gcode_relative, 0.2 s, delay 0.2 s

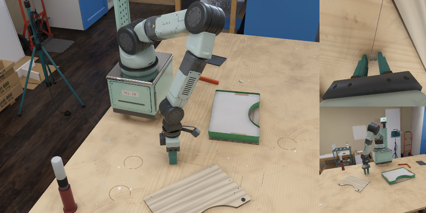R 222 -280 776, 0 0 -100, 38 -92 0, 31. Camera 557 -1236 1749, -30 76 -58, 94 34 -5

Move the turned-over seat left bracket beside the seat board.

G91 G1 X-0.1 Y0.5 Z-0.8
